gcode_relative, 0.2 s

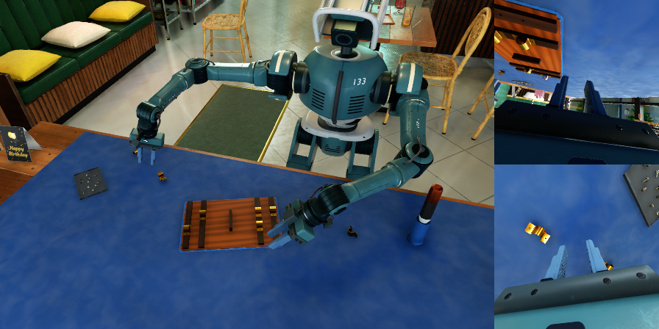R 404 -629 826, 8 -22 -97, 27 -93 23, 34. L 639 -84 855, 25 -67 -69, 94 35 0, 30. Base. Camera 1258 72 1663, -72 -26 -64, -32 95 -3

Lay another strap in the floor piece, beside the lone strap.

T1 G91 G1 X-26.5 Y-34.0 Z0.8 A4.9 B-0.3 C-12.0 S33.9
